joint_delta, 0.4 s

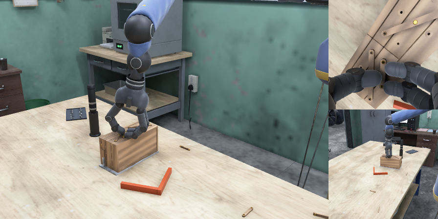R joints 97 52 -116 97 -68 -11 -4, 802 -450 116, 16 -14 -98, -73 65 -21, 3, tips 0 -14 159, 15 11 160, -15 11 160. Torso joints 753. Base. Camera 1244 434 593, -53 -77 -37, -83 56 0

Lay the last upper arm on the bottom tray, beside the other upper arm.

R504501502504495501503519t500489500i500512500m500512500 B500500500
